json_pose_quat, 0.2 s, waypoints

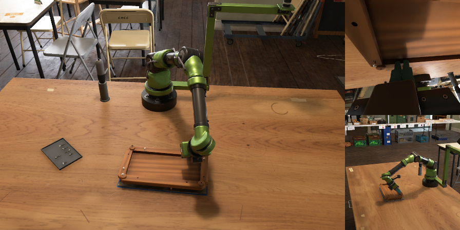R 393 152 53, -59 -14 -80, 21 -98 2, 6. Camera 1166 121 830, -79 -4 -61, -6 100 1
{"arm": {"position": [0.393, 0.152, 0.053], "rotation": [0.040, 0.943, 0.097, -0.315], "gripper": 0.006}}

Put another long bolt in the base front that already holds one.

{"arm": {"position": [0.392, 0.152, 0.052], "rotation": [0.035, 0.942, 0.098, -0.317], "gripper": 0.020}}
